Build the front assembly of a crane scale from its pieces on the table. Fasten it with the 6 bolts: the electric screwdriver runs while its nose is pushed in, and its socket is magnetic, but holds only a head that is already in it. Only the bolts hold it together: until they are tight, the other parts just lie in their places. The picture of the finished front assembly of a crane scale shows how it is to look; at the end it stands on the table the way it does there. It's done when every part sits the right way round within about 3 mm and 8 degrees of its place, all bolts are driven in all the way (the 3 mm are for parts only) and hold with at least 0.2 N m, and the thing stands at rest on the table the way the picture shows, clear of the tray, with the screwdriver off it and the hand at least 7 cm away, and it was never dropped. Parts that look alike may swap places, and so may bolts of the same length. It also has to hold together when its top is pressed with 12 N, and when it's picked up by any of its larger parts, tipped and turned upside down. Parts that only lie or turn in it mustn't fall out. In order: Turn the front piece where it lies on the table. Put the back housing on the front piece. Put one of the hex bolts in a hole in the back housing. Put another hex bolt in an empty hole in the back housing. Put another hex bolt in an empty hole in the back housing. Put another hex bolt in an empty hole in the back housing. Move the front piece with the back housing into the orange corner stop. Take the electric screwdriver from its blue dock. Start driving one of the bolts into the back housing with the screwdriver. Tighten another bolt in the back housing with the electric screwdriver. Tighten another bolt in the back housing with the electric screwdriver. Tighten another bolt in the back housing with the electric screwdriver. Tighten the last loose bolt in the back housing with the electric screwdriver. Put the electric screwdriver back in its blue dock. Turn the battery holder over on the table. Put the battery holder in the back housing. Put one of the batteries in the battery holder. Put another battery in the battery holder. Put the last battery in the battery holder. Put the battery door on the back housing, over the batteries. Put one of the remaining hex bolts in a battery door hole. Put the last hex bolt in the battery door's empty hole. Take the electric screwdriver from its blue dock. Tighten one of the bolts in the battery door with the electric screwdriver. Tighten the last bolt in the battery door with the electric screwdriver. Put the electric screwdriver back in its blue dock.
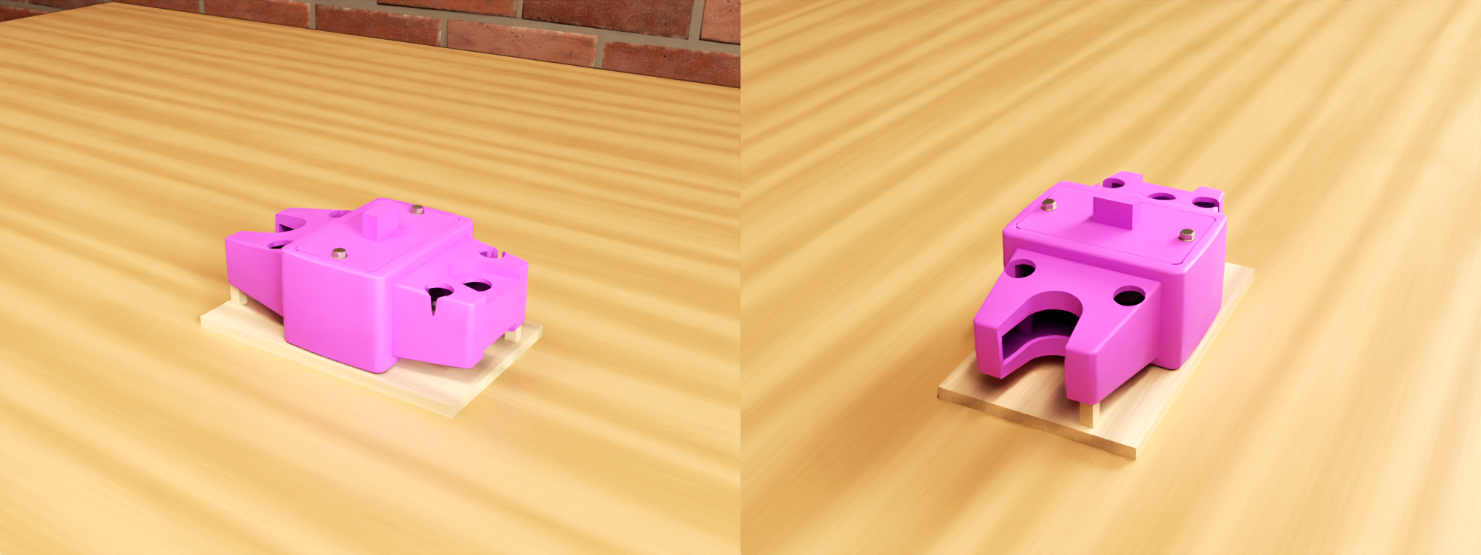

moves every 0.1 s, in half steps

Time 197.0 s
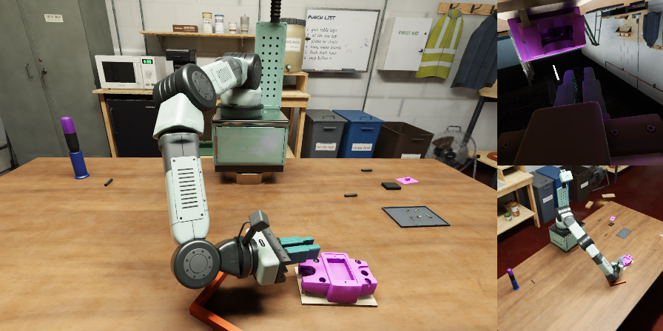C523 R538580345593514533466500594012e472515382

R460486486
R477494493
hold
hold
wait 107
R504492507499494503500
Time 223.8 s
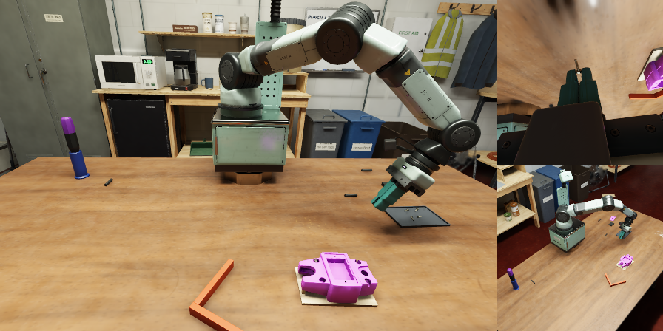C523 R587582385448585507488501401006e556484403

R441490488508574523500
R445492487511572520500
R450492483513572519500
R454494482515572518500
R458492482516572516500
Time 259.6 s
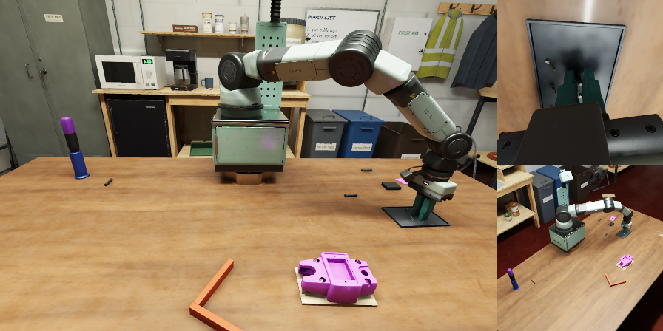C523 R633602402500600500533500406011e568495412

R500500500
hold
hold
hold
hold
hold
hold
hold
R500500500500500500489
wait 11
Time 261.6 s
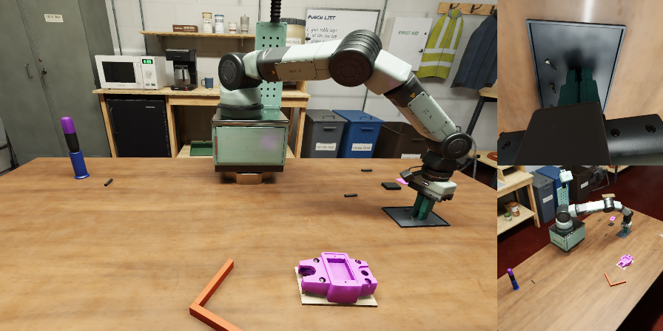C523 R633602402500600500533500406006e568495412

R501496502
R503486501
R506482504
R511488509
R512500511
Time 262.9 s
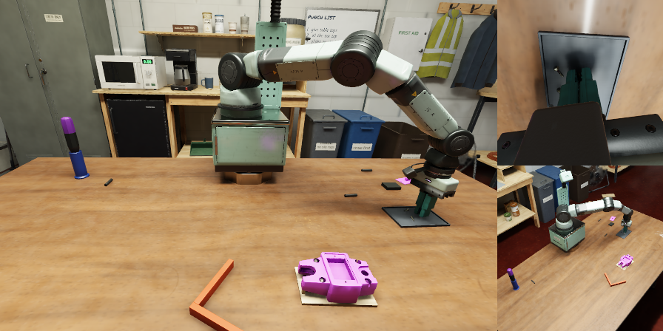C523 R636600404500600500533500406006e569495413

R500506500
R500508500
R500508500
R500506500
R500500500
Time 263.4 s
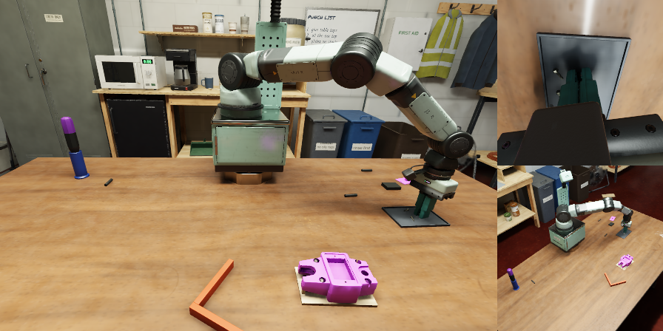C523 R636602404500600500533500406006e570496414

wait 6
R500500500500500500514
R500500500500500500505
hold
hold
hold
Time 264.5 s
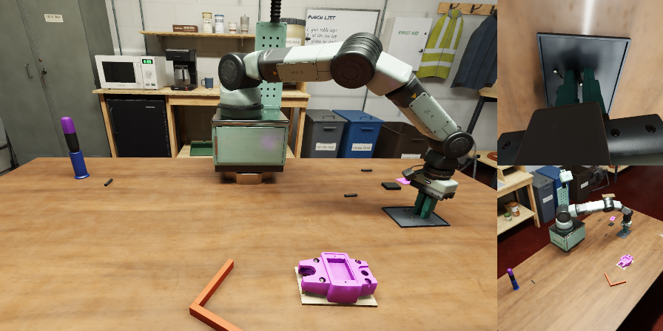C523 R636602404500600500533500406011e570496414

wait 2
R500494500
R498488501500500500515
R493484498
R489482497
hold
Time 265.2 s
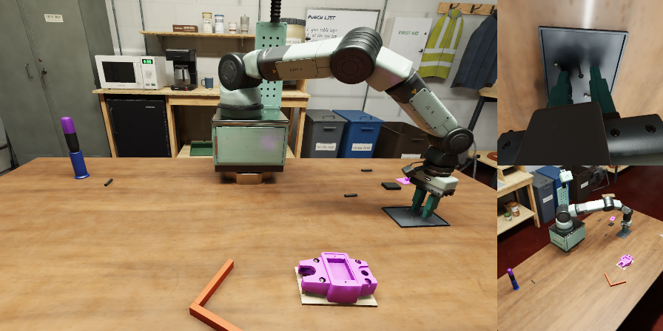C523 R634599404500600500533500406026e568493413

R497496499
hold
hold
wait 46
R498500501500500500485
R496502499
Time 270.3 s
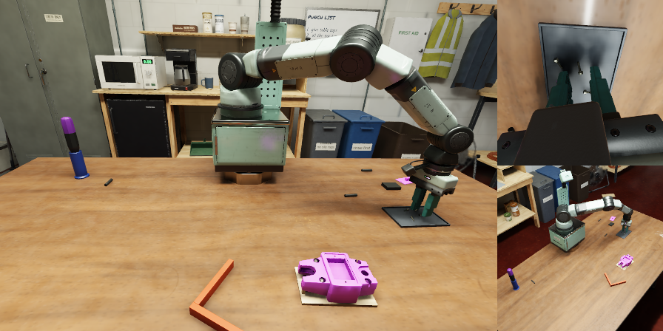C523 R634598403500600500533500406026e568492413

R493504498
R492504496
R492504494
R491506497
R491506499
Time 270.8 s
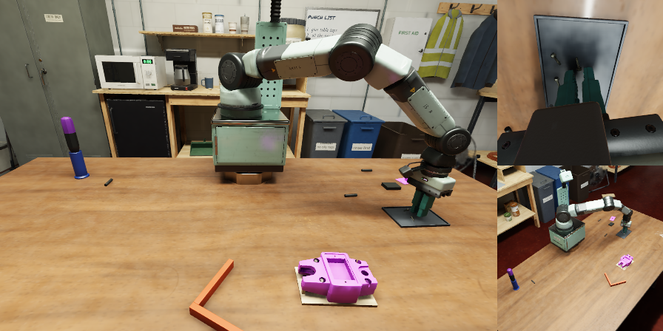C523 R632599403500600500533500406011e567492412

R496506499
R499508498
R499508498
R499506498
R500506500
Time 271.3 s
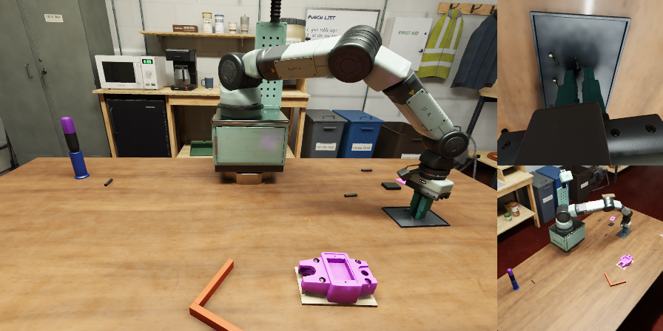C523 R631601402500600500533500406011e567493411

R500508500
R500506500
R500500500
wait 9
R503500501
hold
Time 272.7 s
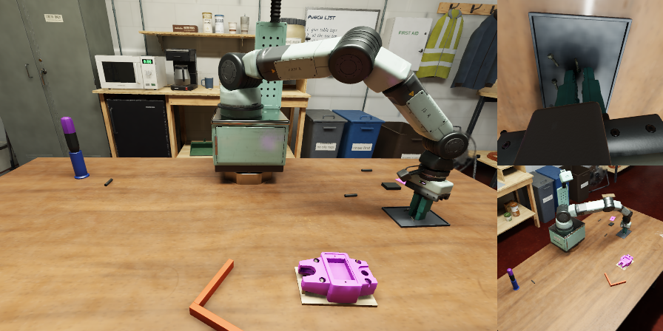C523 R631602402500600500533500406011e567494411

hold
hold
hold
hold
hold
hold
R500500500500500500489
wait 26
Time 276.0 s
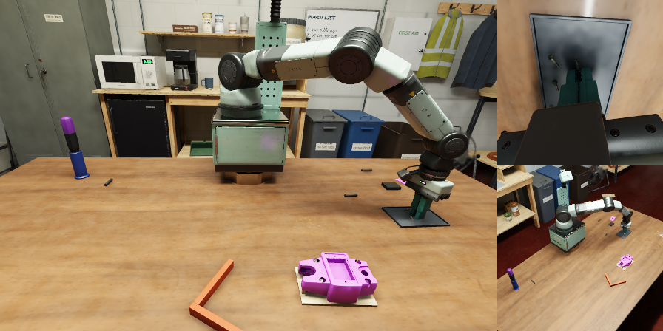C523 R632602402500600500533500406006e567494411

R494482496
R488458489499498503500
R470442474496498512500
R447440461492498526500
R428444444487496536500
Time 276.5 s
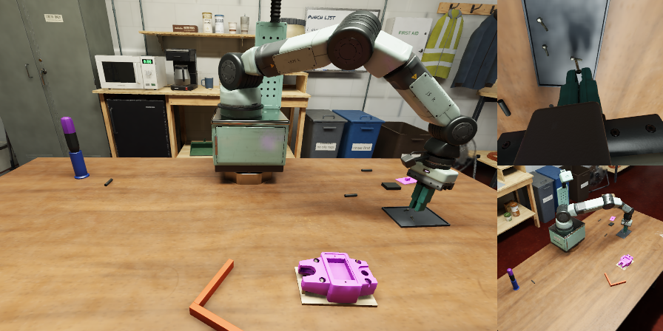C523 R625591398492600497534500406006e565486411

R422454437484496541500
R417464435484496546500
R415470436482494548500
R413474430479494551500
R416478427477494552500
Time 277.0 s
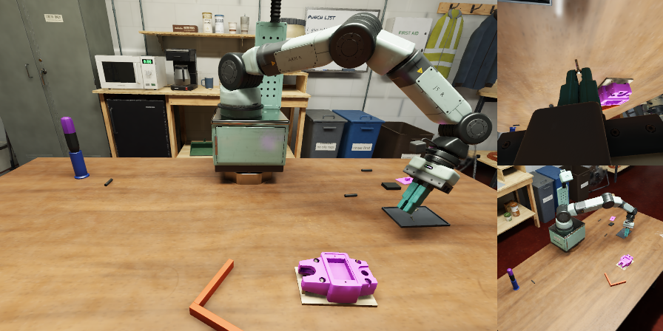C523 R604582380454587482538501408006e567485413

R420480430477494552500
R416482431476494554500
R418484437475494553500
R415488436475494551500
R421492436477494546500
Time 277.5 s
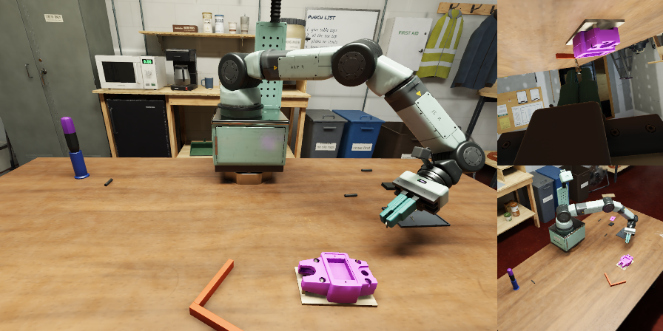C523 R580577361421548462543500410006e571497415

R423496435479494543500
R430502441481496538500e490560484
R436512448483496531500
R449522460489496523500
R464526474492498515500
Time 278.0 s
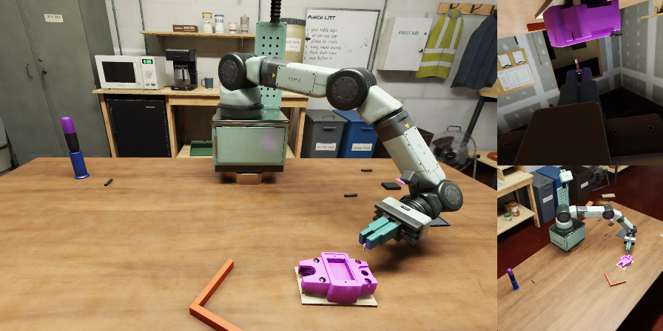C523 R563580348413518455546500411006e569512412

R478526486496500508500
R490522495
R498518501
R499518503500498500500
R500514500
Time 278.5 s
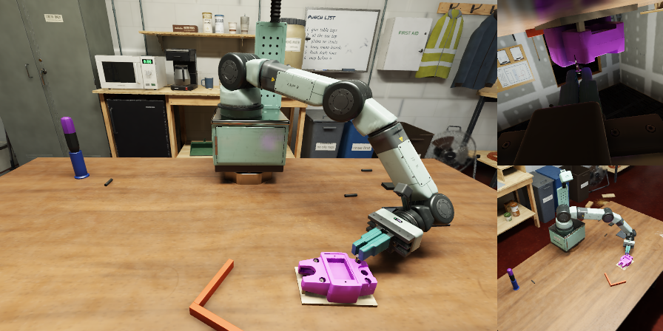C523 R561586347413515454547500412006e568520412

R500508500500500500500
R500504500
hold
R500502500
hold
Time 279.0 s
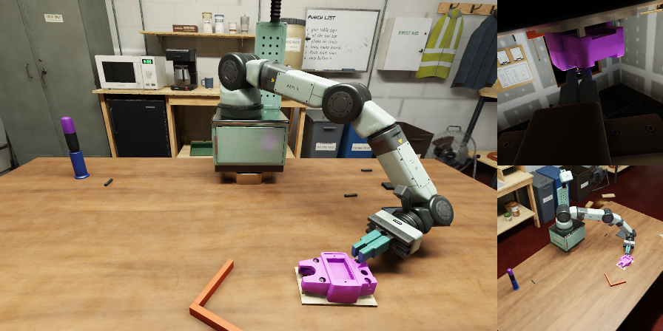C523 R561586346412516454546500411006e568521412

hold
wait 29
R501498496
R500496494
R501498496
R501502497
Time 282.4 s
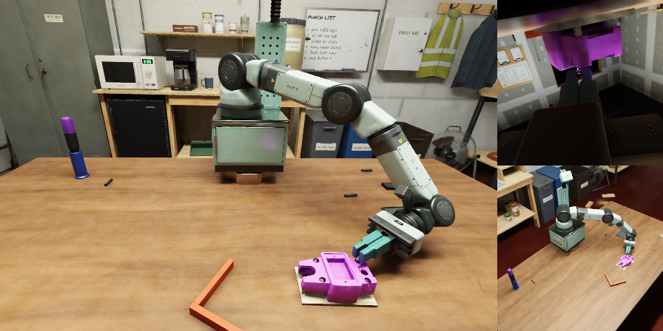C523 R561586346412516454546500411006e568522412

R500506500
R500506500
hold
hold
hold
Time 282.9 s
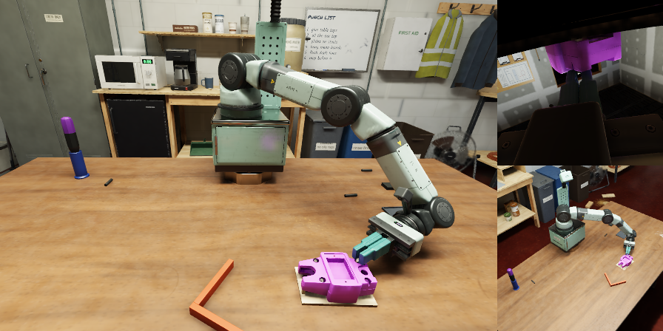C523 R561587346412516454546500411006e567523412

hold
hold
hold
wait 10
R500498500
hold
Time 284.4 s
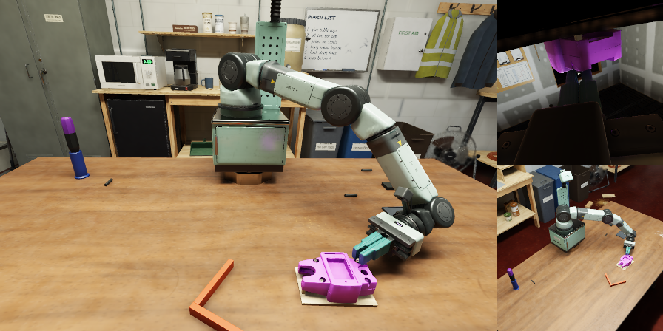C523 R561587346412516454546500411006e567523412

hold
hold
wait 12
R500500500500500500515
R500500500500500500506
hold
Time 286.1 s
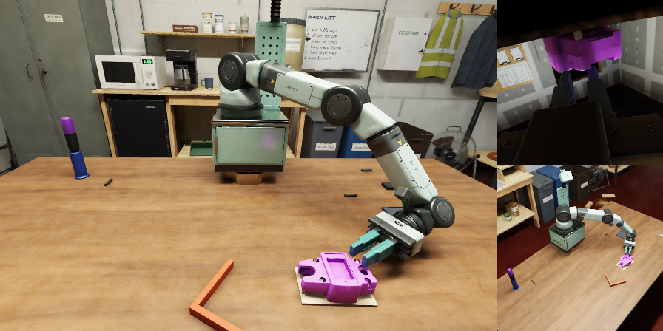C523 R561587346412516454546500411013e567523412

hold
hold
hold
hold
R502494499
R503484501
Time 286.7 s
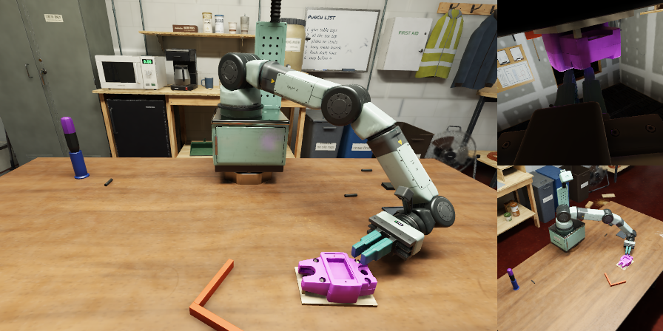C523 R562586346412516454546500411012e567522412

R510474505
R518470509500500500514
R531474517
R544480525
R537490521
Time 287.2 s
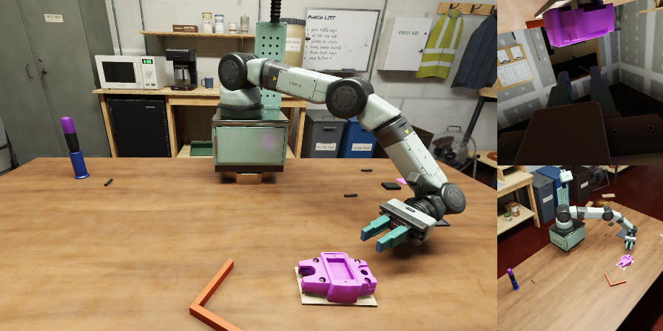C523 R569580350413516454547500411026e570518414

hold
hold
hold
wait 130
R501498502
R502484512501506497500
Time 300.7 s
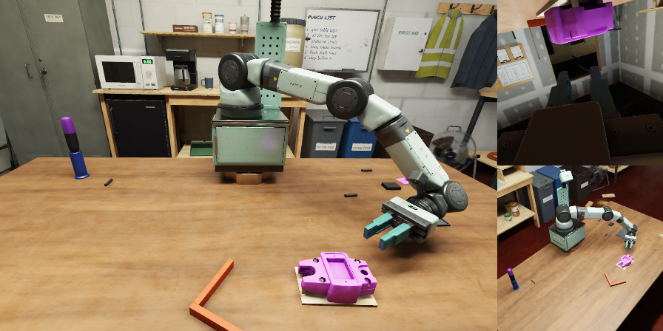C523 R570579351412516455546500411026e571519415

R505466528504514492500
R509462552506530481500
R513472578509546472500
R520486592509558463500
R527498592508562461500
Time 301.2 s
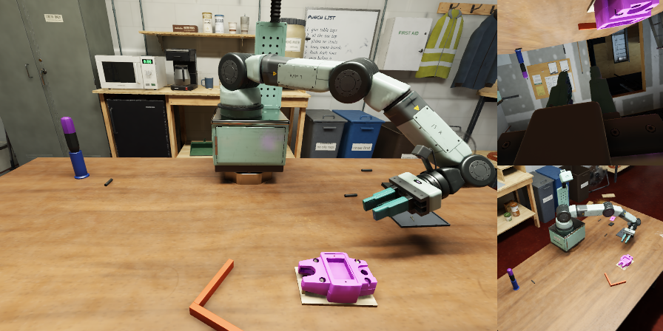C523 R574572368408538489512500401026e570507414

R534506588504562461500
R537512580497562461500
R543514572493562460500
R545514565490560463500
R552516561485562463500e463442472
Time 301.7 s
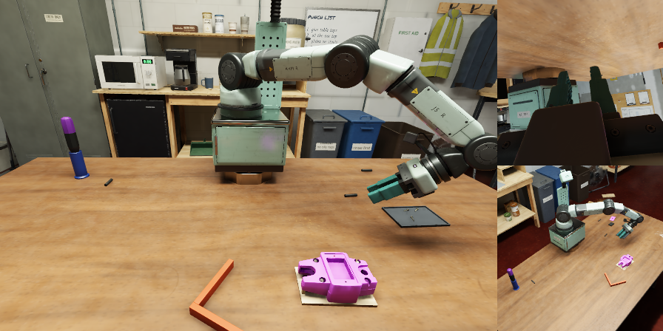C523 R585575388432567530459500409026e565497408

R558518552482562464500
R563518544478562467500
R565518537475562470500
R567520530472562472500
R570522525468560475500
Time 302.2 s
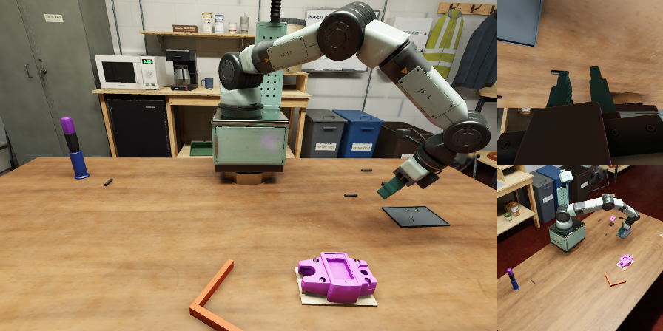C523 R599579397470587539420500439026e558482405

R572526520466560480500
R574530513465560482500
R572536507464560487500
R571540506461558492500
R563542504465550495500
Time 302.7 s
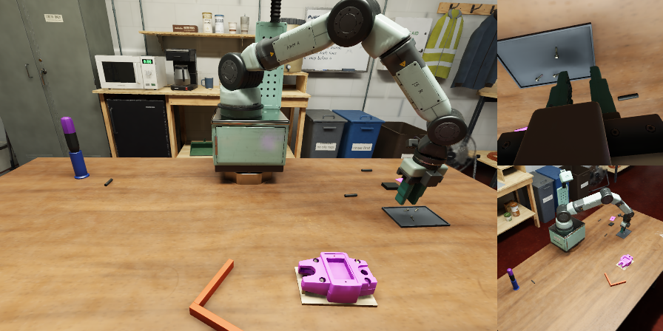C523 R618588401497599517401499489026e565475416

R551540502472542497500
R535540499480530498500
R521538499487518500500
R510528499492508501500
hold
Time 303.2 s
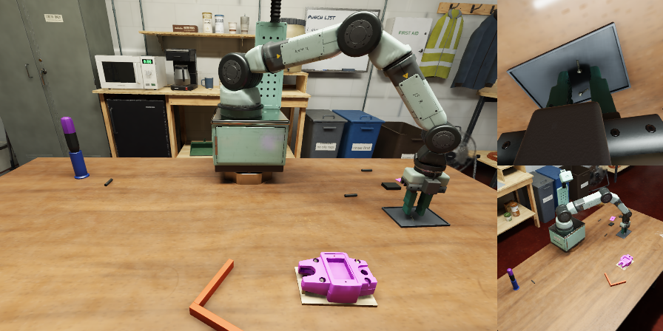C523 R627598401500600500401500514026e574481426

R500502500500500500500
R500500500
hold
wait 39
R501502502500502500485
R501504504
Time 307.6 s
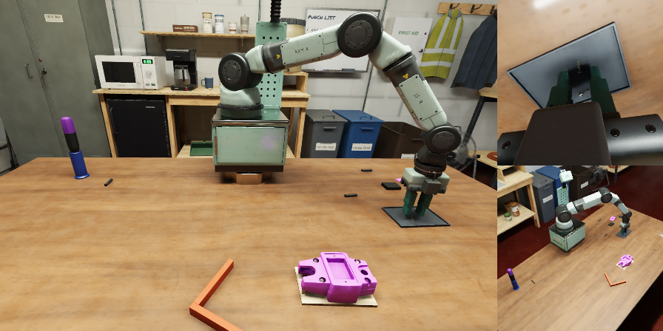C523 R627598401500600501401500514026e574482426

R501506504500502500500
R502506506500502500500
R503506508500502500500
R503504508500502500500
R501506504500502500500
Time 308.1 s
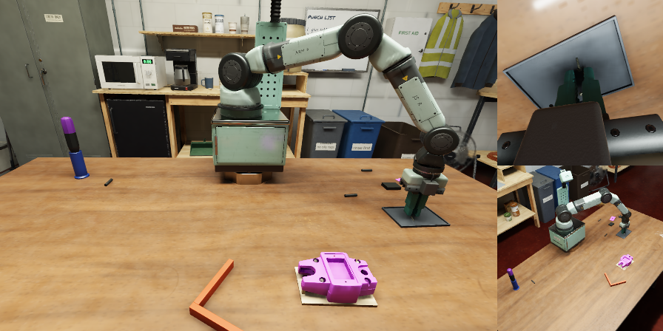C523 R627599403500600501401500516011e575483427

R501508502
R498508501
R497506499
R497506499
R500506500
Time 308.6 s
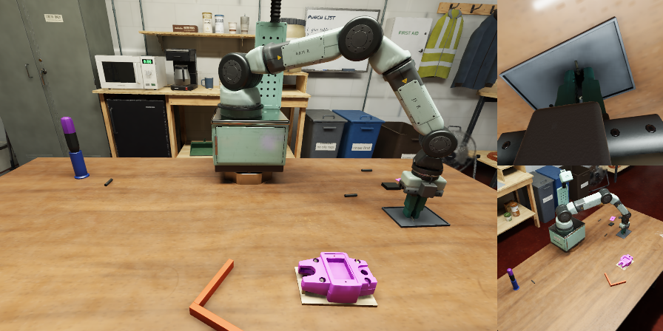C523 R627601403500600501401500517011e576484427

R501506502
R501506502
R500506500
R500500500
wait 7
R503500501
hold
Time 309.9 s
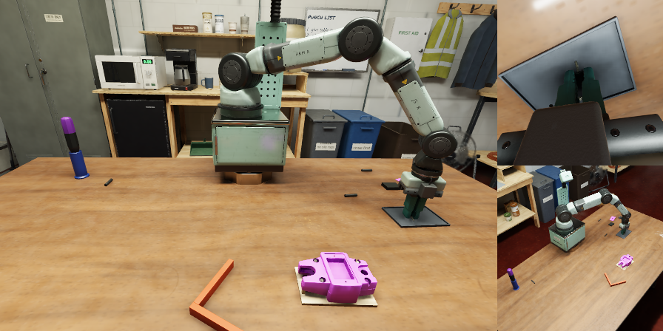C523 R627602403500600501401500517011e576484427

R503500503
hold
hold
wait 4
R500500500500500500489
hold
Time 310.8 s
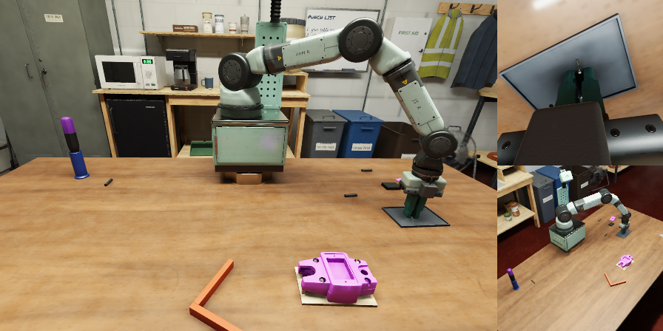C523 R627602403500600501401500517007e576484427

hold
hold
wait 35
R493486498500498500500
R479462494504494499500
R456446489512480498500
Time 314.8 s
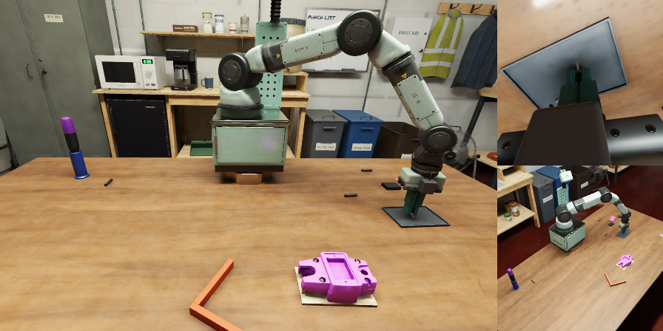C523 R625596403501600502401501513006e574481426

R429444484525458500500
R415452480533442504500
R411460479538436506500
R415466480539434510500
R420470474537434515500
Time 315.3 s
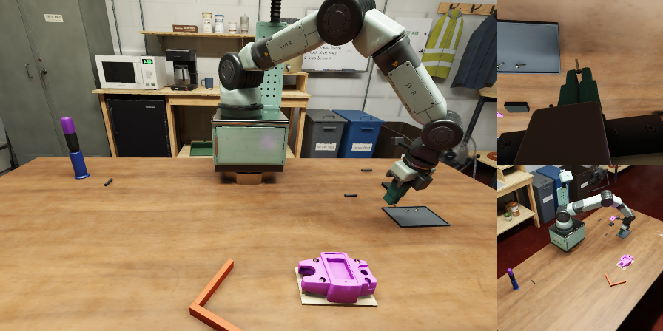C523 R605586398490596527406500466006e557474408

R422474467534434518500
R422478461533432523500
R424480456530432528500
R426482449525432532500
R434484442520434533500
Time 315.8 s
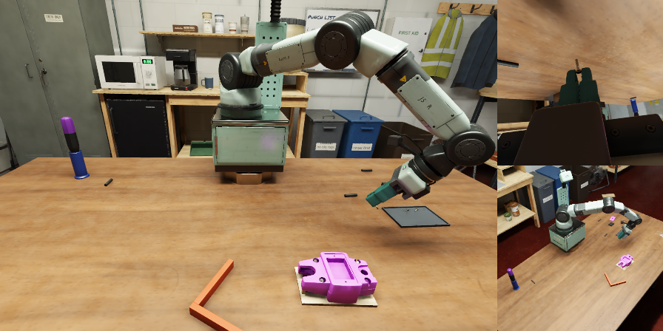C523 R585580387452580535443501418006e556486402

R442486435516434537500
R449488429513432538500
R453488423507432540500
R461488420503434539500
R466490417499432540500
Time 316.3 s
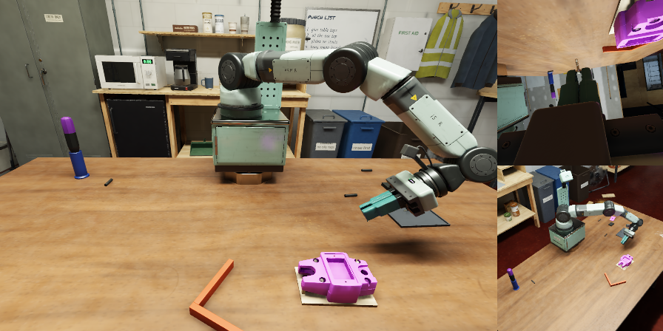C523 R571576366415553497504501400006e564500407

R470494409492432540500
R475496401487432538500
R478500398486434534500
R480506401485438530500
R482518415485450524500e500522500
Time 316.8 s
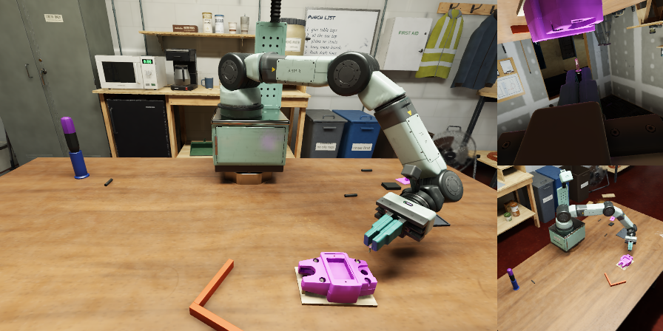C523 R564576341420523444557501418006e568504411

R485526437488464515500
R489530460492478509500
R496526482
R499522496498496501500
R499520498
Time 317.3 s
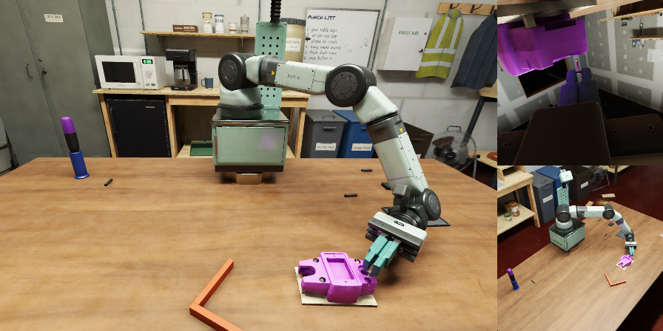C523 R562582334427516433567500426006e568511410

R499518498
R499514498
hold
R500502500
hold
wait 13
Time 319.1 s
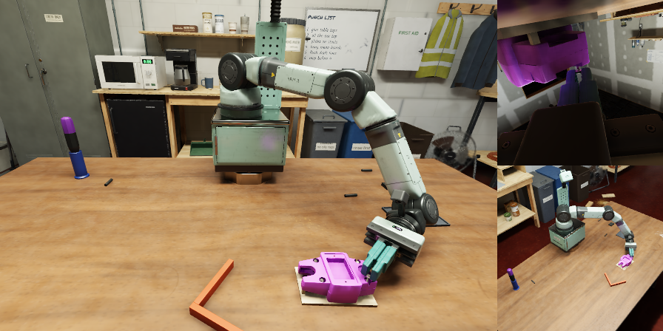C523 R561585334427516433568500426006e567514410

R502502499
R503504501
R503504501
R503504501
R501504502
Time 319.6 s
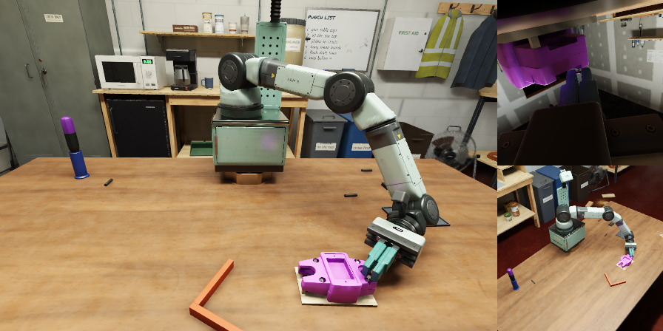C523 R562586334427516433568500426006e568515410

R501504502
R498506501
hold
hold
hold
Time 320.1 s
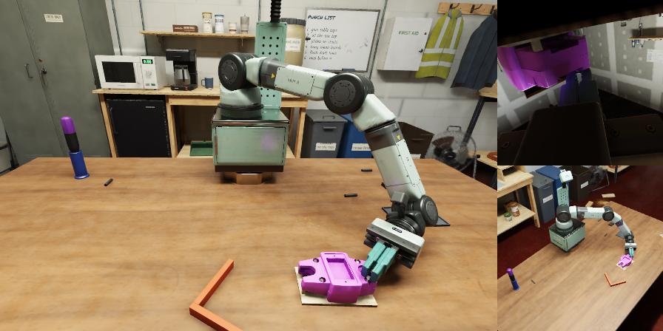C523 R562587334427515433568500426006e568515411

hold
hold
hold
hold
hold
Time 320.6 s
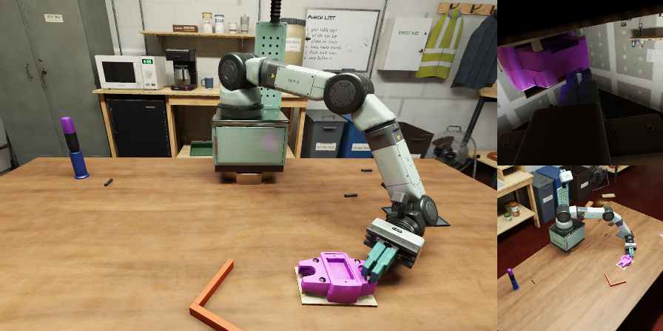C523 R562587334427515433568500426006e568515411

hold
hold
hold
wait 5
R498504501500500500514
R498504501500500500506
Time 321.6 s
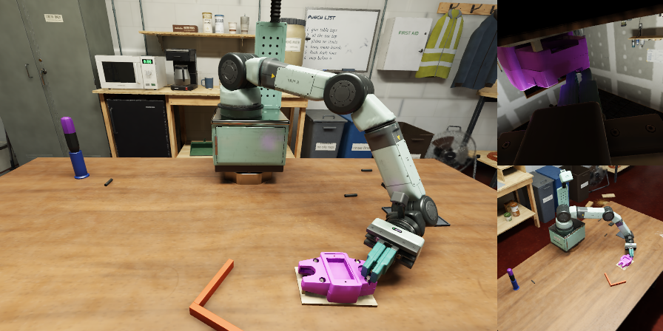C523 R562587334427515433568500426006e568515411

hold
hold
hold
hold
hold
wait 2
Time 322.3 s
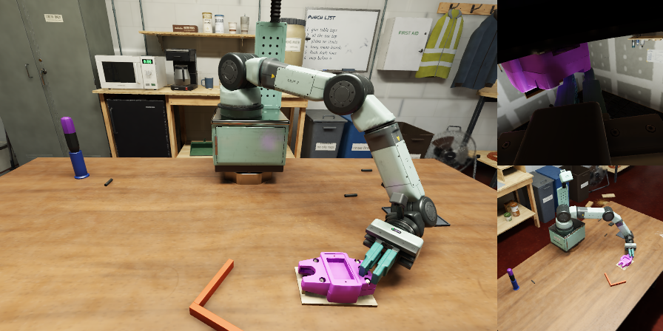C523 R562587334427515433568500426012e568516411

R504492501
R506484500
R513476506
R518470517500500500514
R530470528
